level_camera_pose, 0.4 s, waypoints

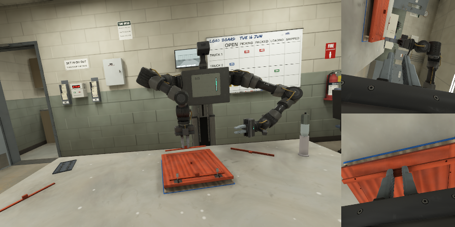R 56 348 894, 0 100 0, 100 0 10, 17. L 378 296 945, -94 0 -33, 0 -100 0, 18. Base. Camera 428, -1 16 99, 100 9 0
R514587474500600500600500510017 L595574486406500467500400500018 B500500500

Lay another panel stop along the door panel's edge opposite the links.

R514588473500600500600500510000
